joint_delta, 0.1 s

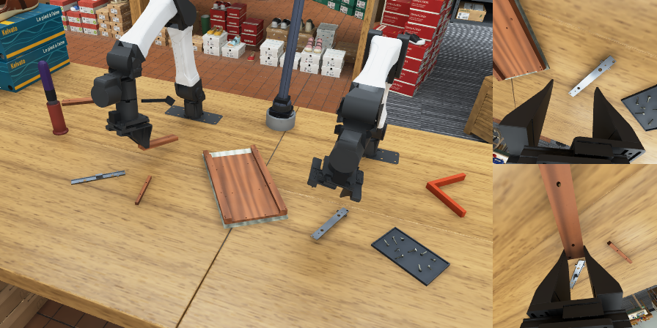R joints -7 8 109 53 85 17, 362 -310 60, 17 6 -98, 39 91 12, 28. L joints 5 25 79 72 79 10, 412 231 99, 5 -19 -98, -8 98 -20, 68. Camera 1211 289 725, -77 -26 -59, -34 94 3

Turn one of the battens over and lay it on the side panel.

R532426550430466450490 L528505507460425589497
